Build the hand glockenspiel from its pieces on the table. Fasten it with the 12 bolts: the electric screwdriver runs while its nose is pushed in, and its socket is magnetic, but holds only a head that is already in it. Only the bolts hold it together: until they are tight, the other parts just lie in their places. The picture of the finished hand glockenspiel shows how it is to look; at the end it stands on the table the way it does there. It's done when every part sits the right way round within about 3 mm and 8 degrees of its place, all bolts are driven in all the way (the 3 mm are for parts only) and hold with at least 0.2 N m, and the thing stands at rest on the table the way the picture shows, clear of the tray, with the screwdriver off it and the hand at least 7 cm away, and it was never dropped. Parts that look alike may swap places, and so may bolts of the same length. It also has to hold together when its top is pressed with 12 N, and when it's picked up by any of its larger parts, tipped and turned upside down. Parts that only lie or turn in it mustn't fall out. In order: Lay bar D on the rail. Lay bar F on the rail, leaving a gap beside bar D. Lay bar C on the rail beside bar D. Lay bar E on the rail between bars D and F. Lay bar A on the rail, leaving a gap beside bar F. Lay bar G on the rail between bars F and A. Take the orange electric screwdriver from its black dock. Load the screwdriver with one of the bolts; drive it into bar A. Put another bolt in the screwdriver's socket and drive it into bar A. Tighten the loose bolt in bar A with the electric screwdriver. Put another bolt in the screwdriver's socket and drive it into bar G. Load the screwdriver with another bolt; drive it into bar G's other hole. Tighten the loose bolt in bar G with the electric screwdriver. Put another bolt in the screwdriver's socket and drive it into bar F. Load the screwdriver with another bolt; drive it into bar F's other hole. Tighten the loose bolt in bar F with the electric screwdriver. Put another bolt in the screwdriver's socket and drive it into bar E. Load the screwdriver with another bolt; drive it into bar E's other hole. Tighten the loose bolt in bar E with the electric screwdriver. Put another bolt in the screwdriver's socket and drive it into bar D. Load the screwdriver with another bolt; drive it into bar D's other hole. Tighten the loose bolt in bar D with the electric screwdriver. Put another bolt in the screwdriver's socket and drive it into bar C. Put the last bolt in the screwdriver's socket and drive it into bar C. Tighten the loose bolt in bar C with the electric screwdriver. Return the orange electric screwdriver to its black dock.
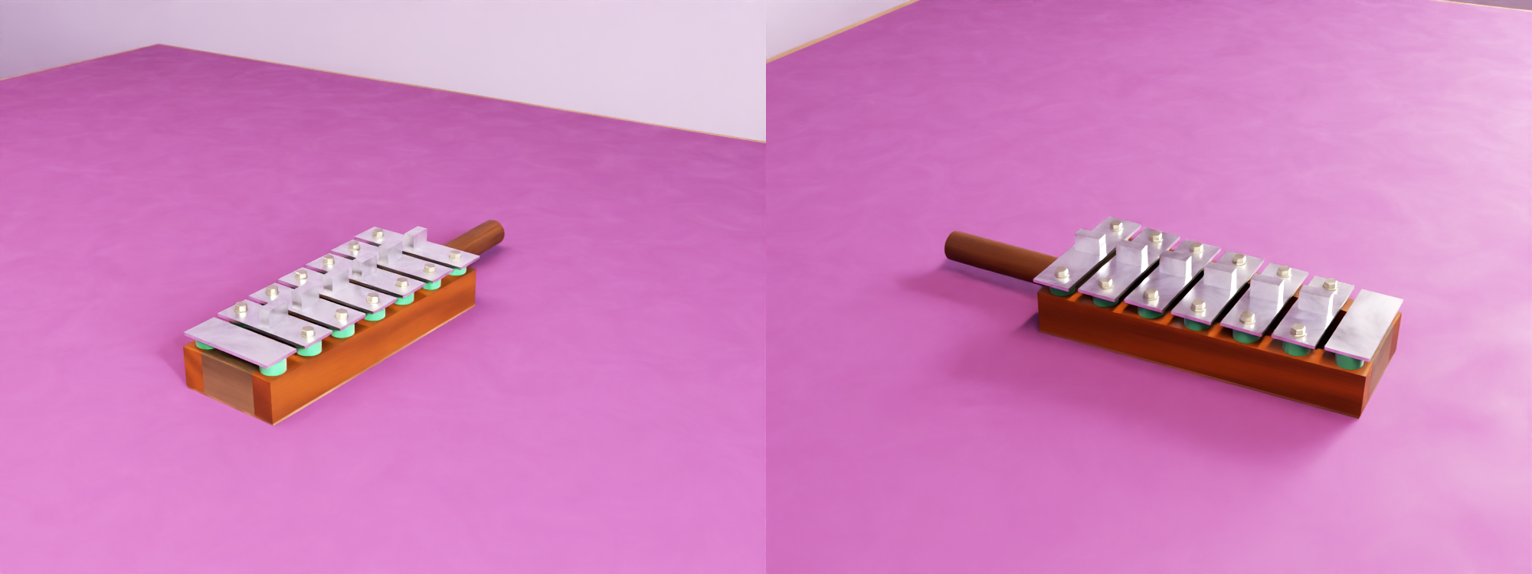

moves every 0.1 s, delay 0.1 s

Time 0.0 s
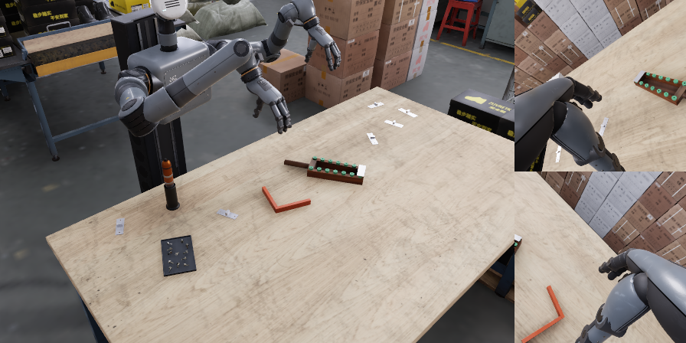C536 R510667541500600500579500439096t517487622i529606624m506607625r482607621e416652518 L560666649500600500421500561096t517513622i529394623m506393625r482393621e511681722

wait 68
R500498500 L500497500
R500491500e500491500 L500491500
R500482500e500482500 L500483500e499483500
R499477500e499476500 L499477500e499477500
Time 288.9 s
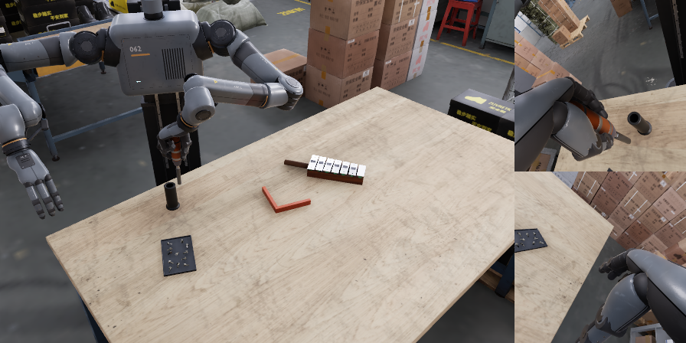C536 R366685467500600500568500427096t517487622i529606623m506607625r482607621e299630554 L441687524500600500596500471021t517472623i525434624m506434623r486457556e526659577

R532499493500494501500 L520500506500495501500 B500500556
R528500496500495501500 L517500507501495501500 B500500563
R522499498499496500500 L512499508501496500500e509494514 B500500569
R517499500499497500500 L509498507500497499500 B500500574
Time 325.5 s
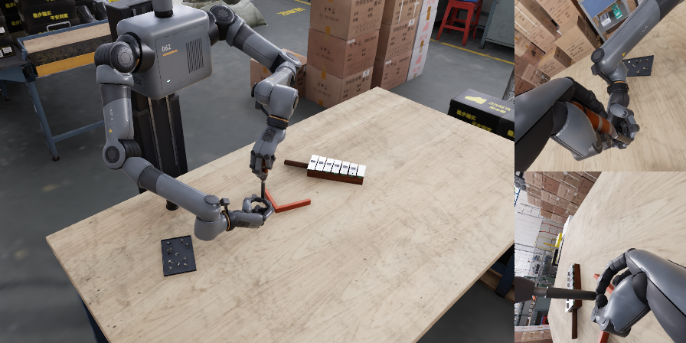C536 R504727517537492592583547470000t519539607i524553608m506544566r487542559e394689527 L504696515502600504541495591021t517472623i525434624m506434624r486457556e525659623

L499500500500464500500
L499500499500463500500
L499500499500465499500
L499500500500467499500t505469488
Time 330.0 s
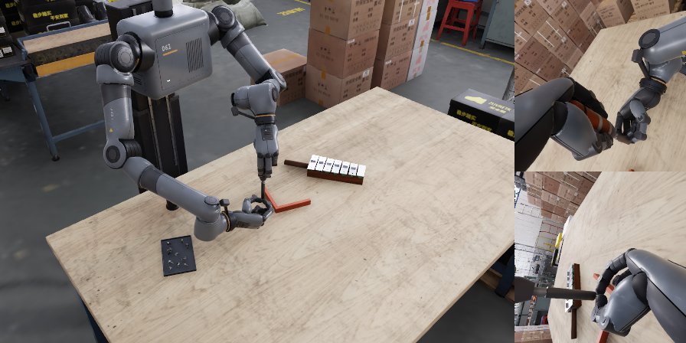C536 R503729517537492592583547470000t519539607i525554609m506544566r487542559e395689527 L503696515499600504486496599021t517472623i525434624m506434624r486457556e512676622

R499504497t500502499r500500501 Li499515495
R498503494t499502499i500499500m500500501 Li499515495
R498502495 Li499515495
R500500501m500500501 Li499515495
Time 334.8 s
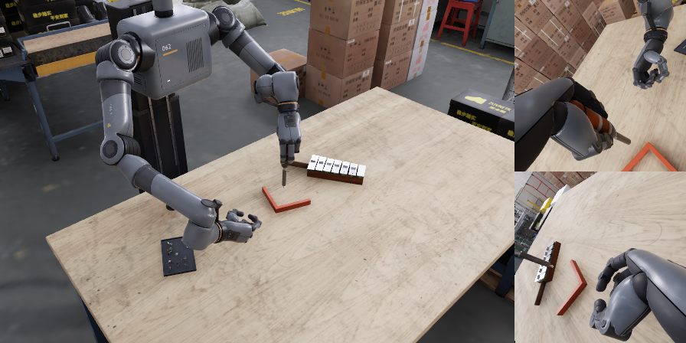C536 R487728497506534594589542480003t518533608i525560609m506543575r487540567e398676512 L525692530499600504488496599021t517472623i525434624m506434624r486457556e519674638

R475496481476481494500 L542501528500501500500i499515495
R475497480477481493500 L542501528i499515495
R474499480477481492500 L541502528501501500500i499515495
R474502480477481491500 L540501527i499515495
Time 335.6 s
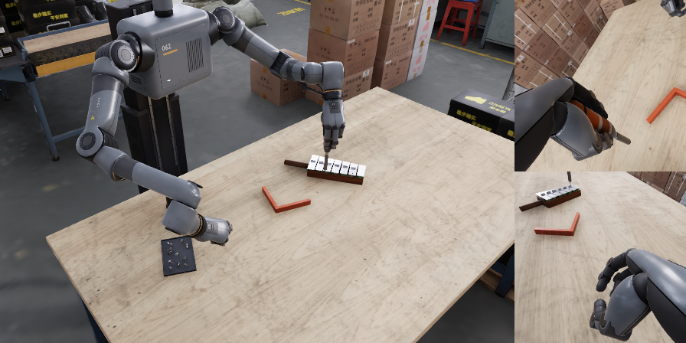C536 R464731477481589541598513516003t518533608i525560609m506543575r487540567e381670507 L562694554500600504491496599021t517472623i525434624m506434624r486457556e524668655

R472512482483481483500 L541500527i499515495
R474512482486482483500 L539501526500501499500i499515495
R478513484488485485500 L534503523i499515495
R483516488492489488500 L527506518i499515495
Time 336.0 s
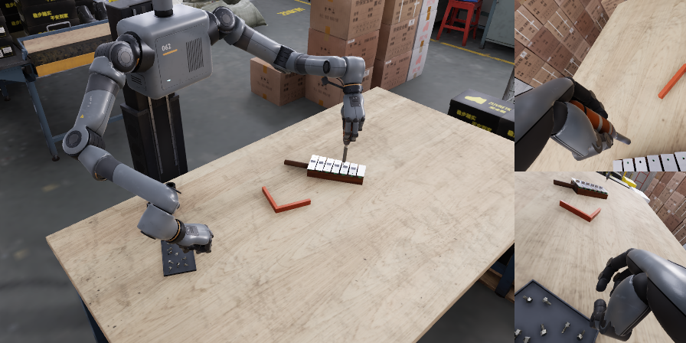C536 R453736468498599515591496541003t518533608i525560609m506543575r487540567e373671510 L579695566500600504492496600021t517472623i525434624m506434624r486457556e527664657

R488518492495492492500 L518509513i499515495
R494517496497496496500 L509512506i499515495
R498513499 L503511502i499515495
R500506500 L500506500500501500500i499515495
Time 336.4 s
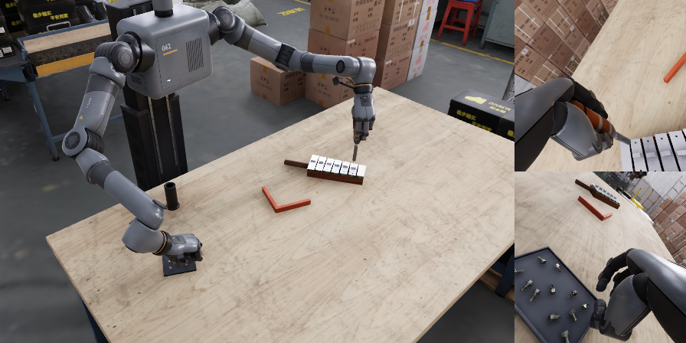C536 R449743465507599509586490550003t518533608i525560609m506543575r487540567e374673512 L586700571500600504493496600021t517472623i525434624m506434624r486457556e527664657

Li499515495
Li499515495
L499499501i499515495
Li499515495
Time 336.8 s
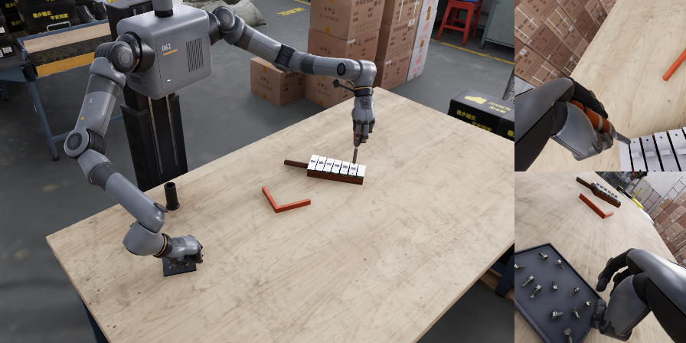C536 R449744465507599508586490550003t518533608i525560609m506543575r487540567e375673512 L586701571500600504493496600021t517472623i525434624m506434624r486457556e527664657

Li499515495
Li499515495
Li499515495
Li499515495
Li499515495
Li499515495
Li499515495
Li499515495
Li499515495
Li499515495
Li499515495
Li499515495
Li499515495
Li499515495
Li499515495
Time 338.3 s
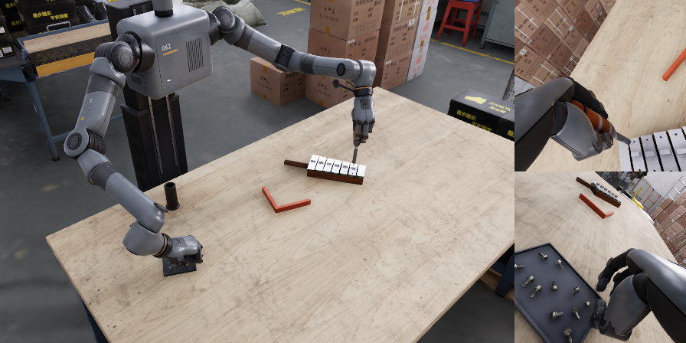C536 R449744465507599508586490550003t518533608i525560609m506543575r487540567e375673512 L586701571500600504493496600021t517472623i525434624m506434624r486457556e527664657

Li499515495
Li499515495
Li499515495
Li499515495
Li499515495
Li499515495
Li499515495
Li499515495
Li499515495
Li499515495
Li499515495
Li499515495
Li499515495
Li499515495
Li499515495
Li499515495
Li499515495
Li499515495
Li499515495
Li499515495
Li499515495
Li499515495
Li499515495
L499500498i499515495
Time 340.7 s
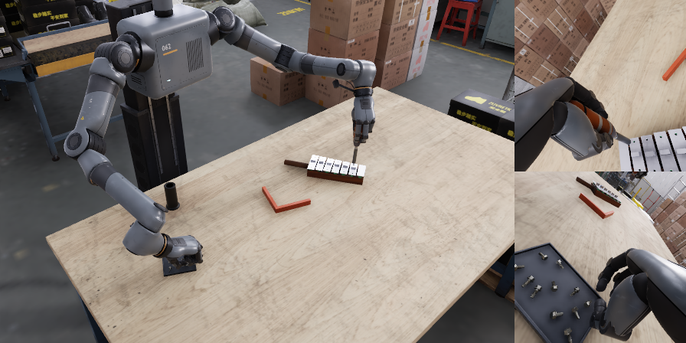C536 R449744465507599508586490550003t518533608i525560609m506543575r487540567e375673512 L586701571500600504493496600021t517472623i525434624m506434624r486457556e527664657

L498503496i499515495
L498506496i499515495
L499508498i499515495
L500510500499500500500i499515495
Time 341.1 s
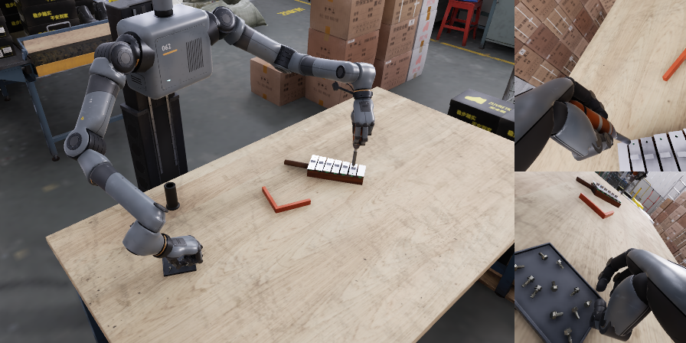C536 R449744465507599508586490550003t518533608i525560609m506543575r487540567e375673512 L586703569500600504493496600021t517472623i525434624m506434624r486457556e526665656

L500512500i499515495
L500509500i499515495
L500505500i499515495
L500502500i499515495
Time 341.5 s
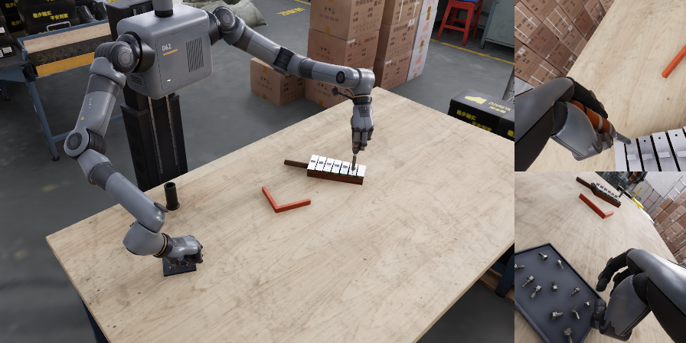C536 R449744465507599508586490550003t518533608i525560609m506543575r487540567e375673512 L586708569500600503493497600021t517472623i525434624m506434624r486457556e525667655

Li499515495
L499500500i499515495
Li499515495
Li499515495
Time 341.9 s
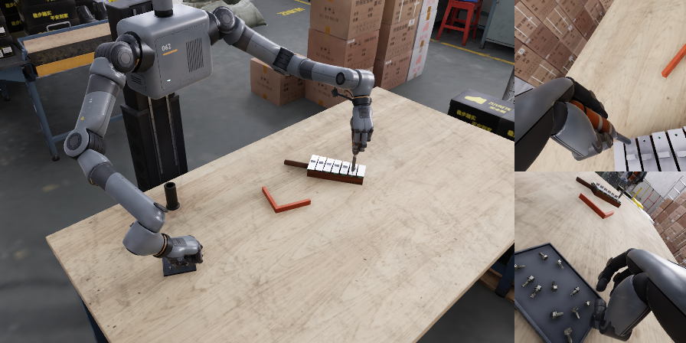C536 R449744465507599508586490550003t518533608i525560609m506543575r487540567e375673512 L586709569500600503493497600021t517472623i525434624m506434624r486457556e525667655

L500499500i499515495
Li499515495
Li499515495
L500500500i499515495
Li499515495
Li499515495
L500499501i499515495
L500499502i499515495
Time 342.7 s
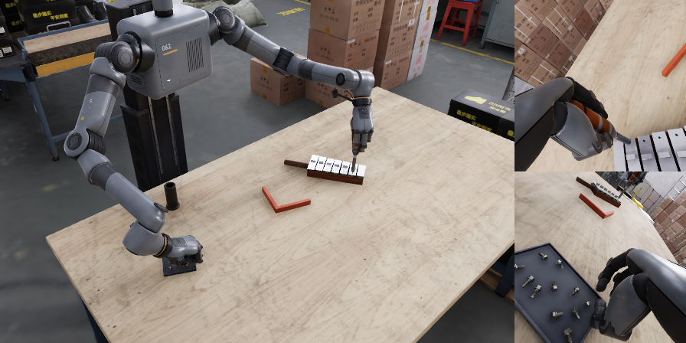C536 R449744465507599508586490550003t518533608i525560609m506543575r487540567e375673512 L586709569500600503493497600021t517472623i525434624m506434624r486457556e525667655

L499500502i499515495
L498500500i499515495
Li499515495
L499500498i499515495
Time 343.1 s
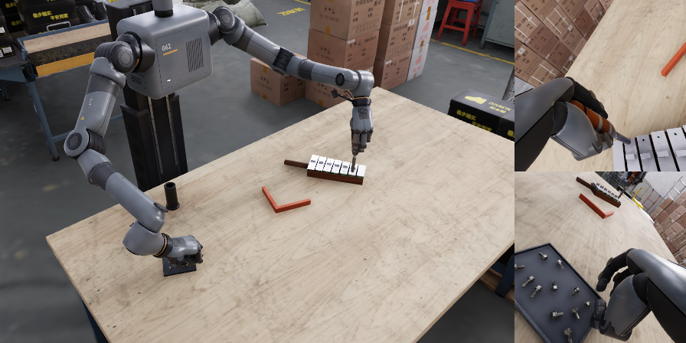C536 R449744465507599508586490550003t518533608i525560609m506543575r487540567e375673512 L586709569500600503493497600021t517472623i525434624m506434624r486457556e525667656

L501500498i499515495
Li499515495
L501499501i499515495
L500499502i499515495
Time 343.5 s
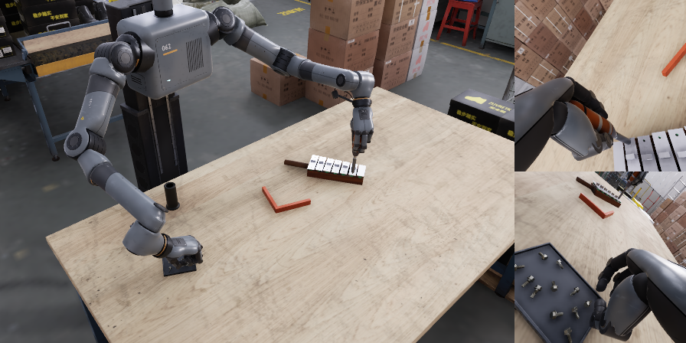C536 R449744465507599508586490550003t518533608i525560609m506543575r487540567e375673512 L586710569500600503493497600021t517472623i525434624m506434624r486457556e525667655

L499499503i499515495
L498500501i499515495
L498500500i499515495
L499500499i499515495
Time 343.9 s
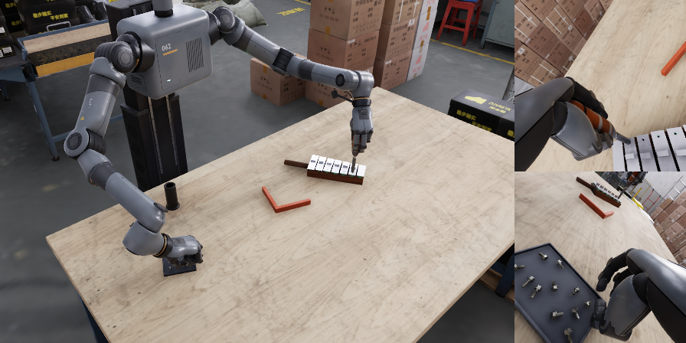C536 R449744465507599508586490550003t518533608i525560609m506543575r487540567e375673512 L586710569500600503493497600021t517472623i525434624m506434624r486457556e525668656

L500500499i499515495
Li499515495
Li499515495
L500499501i499515495
Li499515495
Li499515495
L500500500i499515495
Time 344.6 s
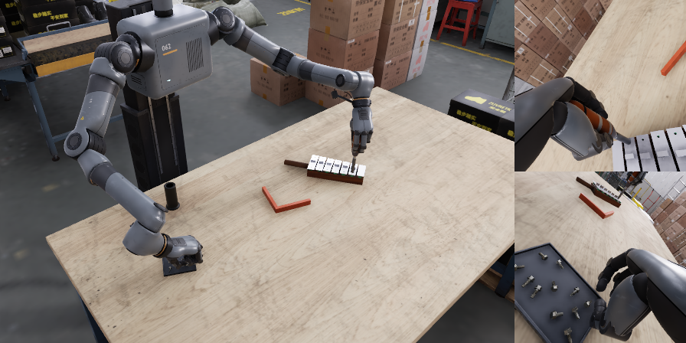C536 R449744465507599508586490550003t518533608i525560609m506543575r487540567e375673512 L586710569500600503493497600021t517472623i525434624m506434624r486457556e525667655

Li499515495
L499501500i499515495
Li499515495
L499500501i499515495
Li499515495
L500499500i499515495
L501499499i499515495
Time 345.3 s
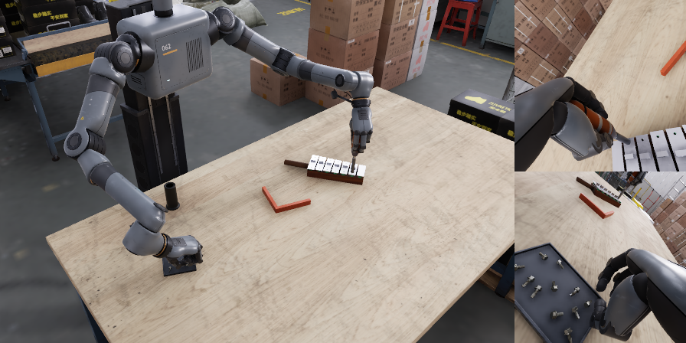C536 R449744465507599508586490550003t518533608i525560609m506543575r487540567e375673512 L585710570500600503493497600021t517472623i525434624m506434624r486457556e525668656

Li499515495
L501499500i499515495
L500499501i499515495
Li499515495
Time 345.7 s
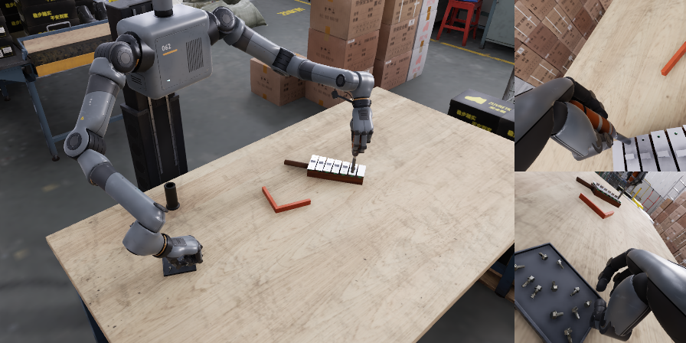C536 R449744465507599508586490550003t518533608i525560609m506543575r487540567e375673512 L586710569500600503493497600021t517472623i525434624m506434624r486457556e525667655

L499499501i499515495
Li499515495
L499499500i499515495
L499499499i499515495
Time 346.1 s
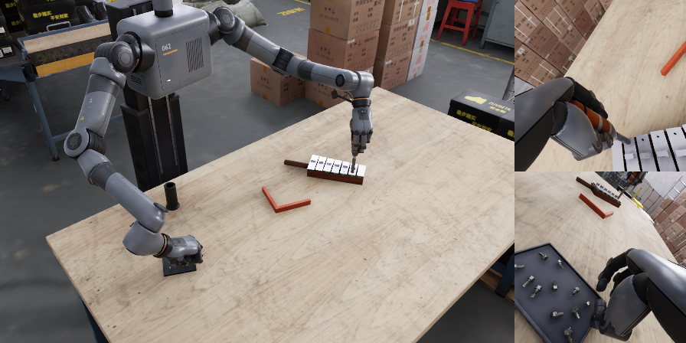C536 R449744465507599508586490550003t518533608i525560609m506543575r487540567e375673512 L586710570500600503493497600021t517472623i525434624m506434624r486457556e525668656

L500500499i499515495
Li499515495
Li499515495
L500500501i499515495
L500499501i499515495
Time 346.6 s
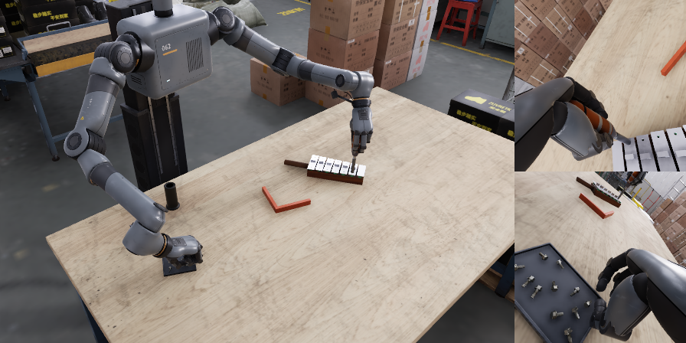C536 R449744465507599508586490550003t518533608i525560609m506543575r487540567e375673512 L586710570500600503493497600021t517472623i525434624m506434624r486457556e525668655

Li499515495
Lt503470489i499515495
Li499515495
Li499515495
Li499515495
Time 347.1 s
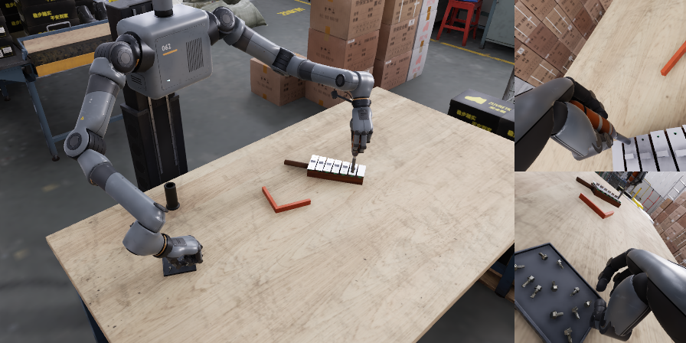C536 R449744465507599508586490550003t518533608i525560609m506543575r487540567e375673512 L586710570500600503493497600021t517472623i525435624m506434624r486457556e525668656

Li499515495e493512491
Lt504470488i499514495
hold
hold
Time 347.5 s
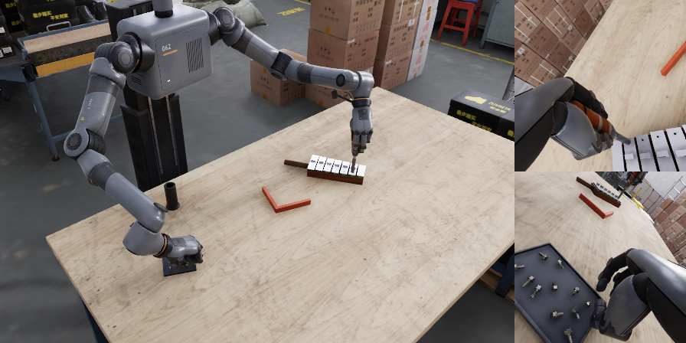C536 R449744465507599508586490550003t518533608i525560609m506543575r487540567e374673511 L586710570500600503493497600021t517472623i525435624m506434624r486457556e523671653

hold
hold
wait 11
Lt505470488
hold
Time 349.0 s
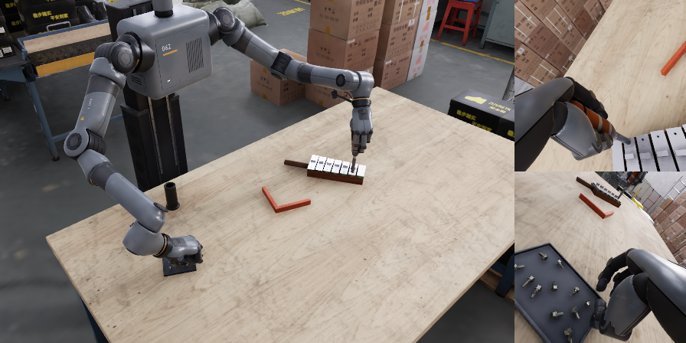C536 R449744465507599508586490550003t518533608i525560609m506543575r487540567e374673511 L586710570500600503493497600021t517472623i525435624m506434624r486457556e523671653

hold
hold
Lt503470488
hold
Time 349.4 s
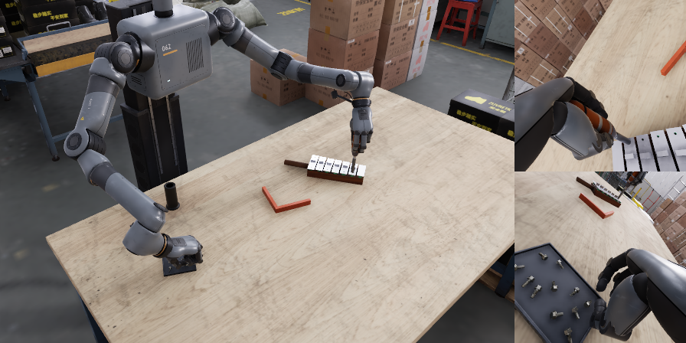C536 R449744465507599508586490550003t518533608i525560609m506543575r487540567e374673511 L586710570500600503493497600021t518472623i525434624m506434624r486457556e523671653

hold
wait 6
L500500500
L500502500
L499503500
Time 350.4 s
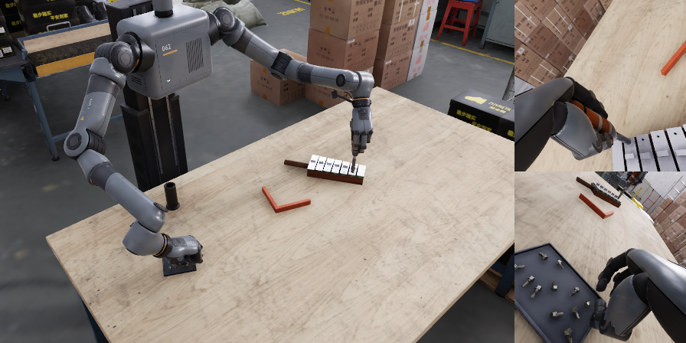C536 R449744465507599508586490550003t518533608i525560609m506543575r487540567e374673511 L586710570500600503493497600021t517472623i525434624m506434624r486457556e523671653

L499504500
L500506500
L500506500
L500505500
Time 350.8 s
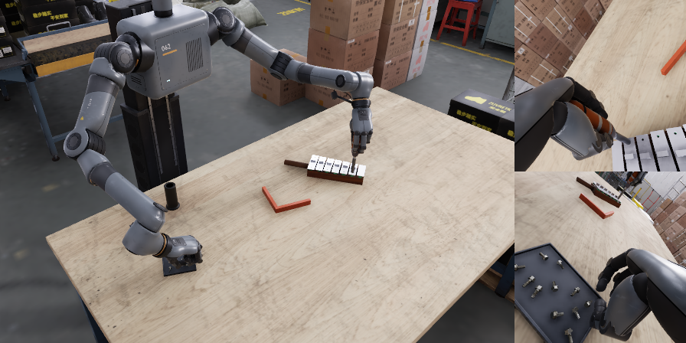C536 R449744465507599508586490550003t518533608i525560609m506543575r487540567e374673511 L586711569500600503493497600021t517472623i525435624m506434623r486457556e523671653

L500505500
hold
L500506501
Li500514495
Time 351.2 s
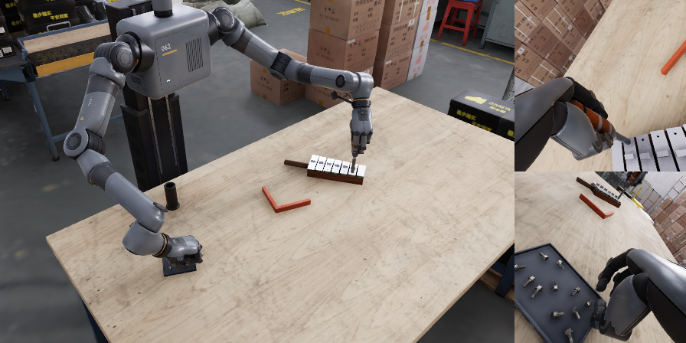C536 R449744465507599508586490550003t518533608i525560609m506543575r487540567e374673512 L586711569500600503493497600021t517472623i525435624m506434623r486457556e523671653

L499505501
hold
L499505500
L500505499
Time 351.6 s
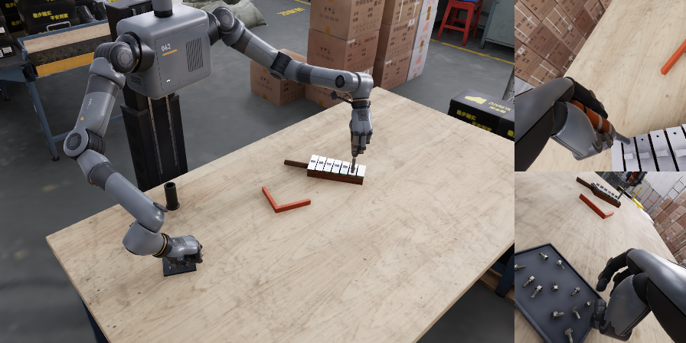C536 R449744465507599508586490550003t518533608i525560609m506543575r487540567e374673511 L586711570500600503493497600021t517472623i525435624m506434623r486457556e523671653

hold
hold
hold
L500505501
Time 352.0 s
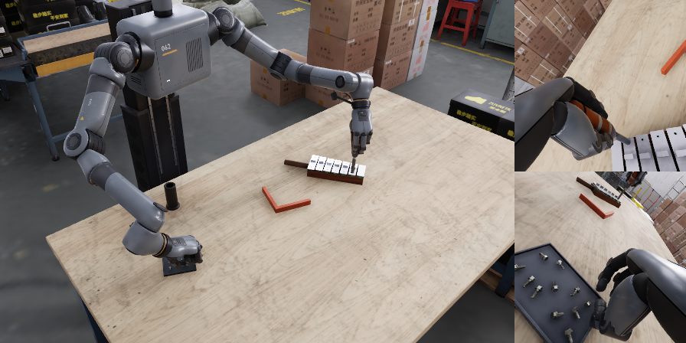C536 R449744465507599508586490550003t518533608i525560609m506543575r487540567e374673511 L586711569500600503493497600021t517472623i525435624m506434623r486457556e523671653

hold
L500503500
L500501500
L500500500
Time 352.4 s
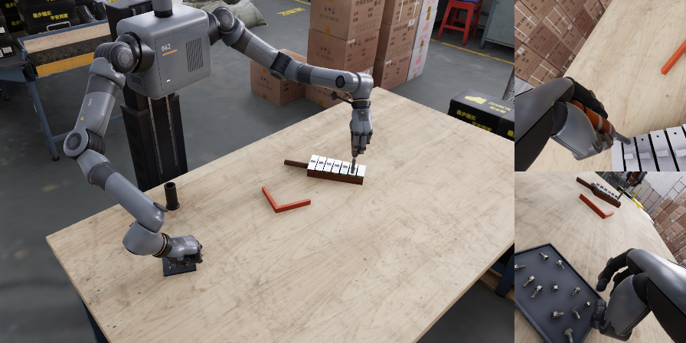C536 R449744465507599508586490550003t518533608i525560609m506543575r487540567e374673511 L586711569500600503493497600021t517472623i525435624m506434623r486457556e523671653

L500499500
L500499500
hold
hold
hold
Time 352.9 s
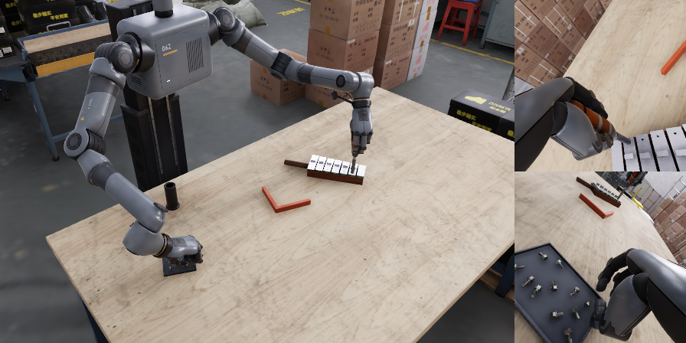C536 R449744465507599508586490550003t518533608i525560609m506543575r487540567e374673511 L586711569500600503493497600021t517472623i525435624m506434623r486457556e523671653

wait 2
Li500514496
Li500514496
hold
Li500514495
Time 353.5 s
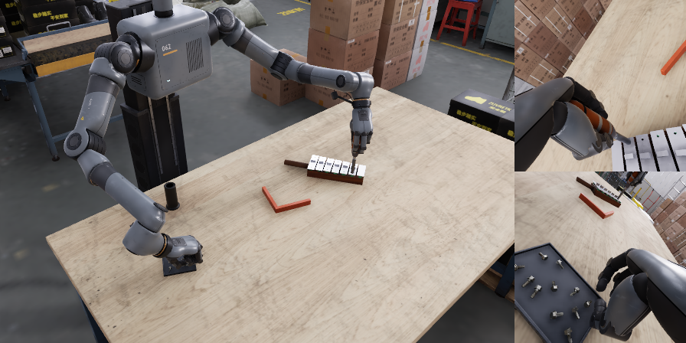C536 R449744465507599508586490550003t518533608i525560609m506543575r487540567e374673511 L586711569500600503493497600021t517472623i525435624m506434623r486457556e523671653

Li500514495
Li500514495
Li500514495
Li500514495
Li500514495
hold
hold
Li500514496
Li500514496
Li500514495
Li500514495
Li500514495
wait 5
Li500514496
Li500514496
Li500514495
Li500514495
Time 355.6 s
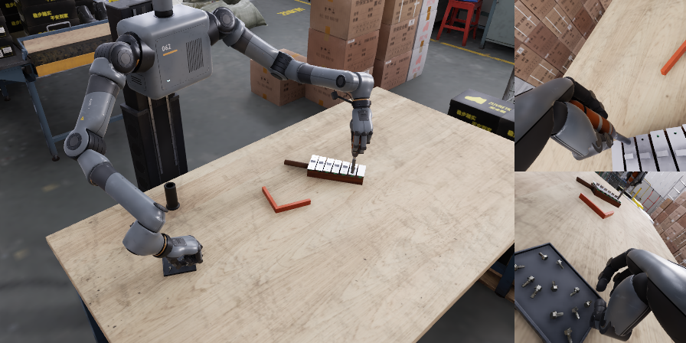C536 R449744465507599508586490550003t518533608i525560609m506543575r487540567e374673511 L586711569500600503493497600021t517472623i525435624m506434623r486457556e523671653

Li500514495
Li500514495
Li500514496
Li500514496
Li500514496
Li500514495
Li500514495
Li500514495
Li500514495
Li500514495
Li500514496
Li500514496
Li500514496
Li500514495
Li500514495
Li500514495
Li500514495
Li500514496
Li500514496
Li500514496
Li500514495
Li500514495
Li500514495
Li500514495
Li500514496
Li500514496
Li500514496
Li500514495
Lt503470488i500514495
Li500514495
Li500514495
